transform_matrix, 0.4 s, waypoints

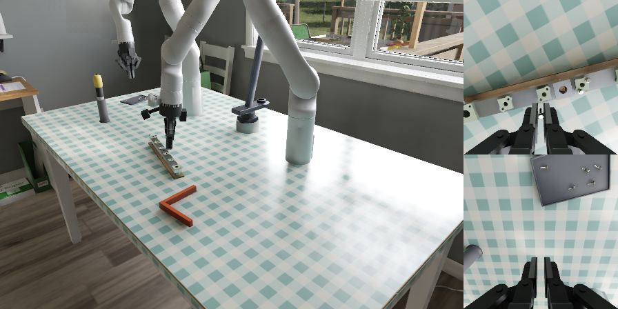R 221 -617 936, 4 14 -99, -100 2 -4, 8. L 416 42 840, 10 -6 -99, -47 -88 1, 6. Camera 981 1032 1339, -59 -68 -44, -76 65 -1
right matrix: -0.009 -0.999 0.044 0.221 -0.990 0.015 0.140 -0.617 -0.141 -0.042 -0.989 0.936; gripper: 0.008
left matrix: 0.874 -0.475 0.103 0.416 -0.471 -0.880 -0.063 0.042 0.121 0.007 -0.993 0.840; gripper: 0.006

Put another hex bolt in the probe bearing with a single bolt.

right matrix: -0.419 -0.908 0.027 0.197 -0.903 0.419 0.089 -0.654 -0.092 0.013 -0.996 0.909; gripper: 0.010
left matrix: 0.874 -0.475 0.103 0.416 -0.471 -0.880 -0.063 0.041 0.121 0.006 -0.993 0.840; gripper: 0.000
